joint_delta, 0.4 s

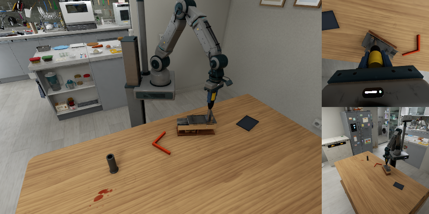R joints 31 23 -18 112 9 47 -6, 375 -331 272, 0 0 -100, -76 -65 0, 34. Torso joints 580. Base. Camera 133 -1153 811, -5 81 -59, 100 5 -2

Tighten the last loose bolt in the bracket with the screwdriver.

R501503502503503494499490
